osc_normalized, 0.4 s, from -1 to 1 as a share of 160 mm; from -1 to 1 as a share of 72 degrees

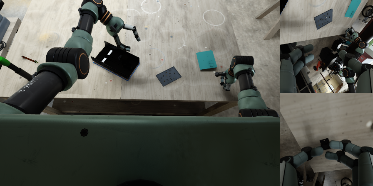R 475 -520 60, 0 -21 -98, 99 -11 3, 6, tips 0 -14 130, 12 13 131, -12 4 129. L 591 42 280, -29 -70 -65, 28 -72 64, 53, tips 0 36 145, 12 -35 146, -12 -34 146. Base. Camera 111 -1 830, 36 1 -93, 1 -100 0

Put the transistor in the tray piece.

[0.000, 0.028, 0.002, 0.004, -0.002, -0.033, 1.00, 0.000, 0.000, 0.000, 0.000, 0.000, 0.000, 0.000, 0.000, 0.000, 0.000, 0.000, 0.000, 0.000, 0.000, 0.000, 0.15, 0.000, 0.000, 0.000, 0.000, 0.000, 0.000, 0.000, 0.000, 0.000, 0.000, 0.000, 0.000]
